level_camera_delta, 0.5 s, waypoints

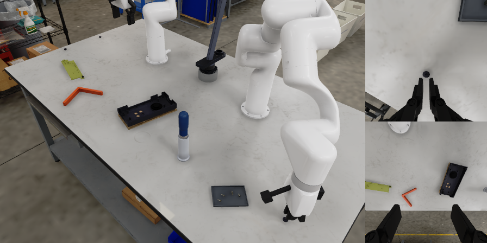R -241 456 1162, 0 100 0, 72 0 -70, 89. L 326 768 467, 0 100 0, -5 0 100, 11. Camera 818, 0 66 75, 100 0 0

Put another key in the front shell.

L491513501500500500499
